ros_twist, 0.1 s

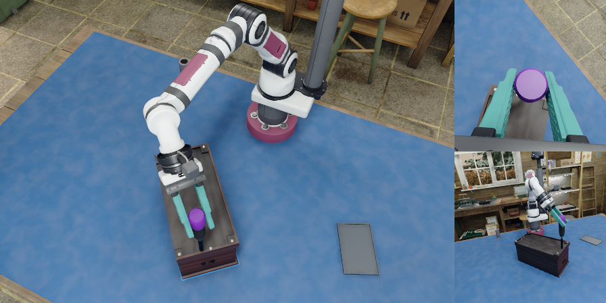R 556 28 307, 41 48 -78, 77 -64 0, 35. Camera 835 221 1068, -51 -24 -82, -42 91 0

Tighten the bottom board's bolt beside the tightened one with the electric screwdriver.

twist: {linear: {x: -0.002, y: 0.004, z: -0.006}, angular: {x: 0.00, y: 0.00, z: 0.00}}
gripper: {position: 0.025}
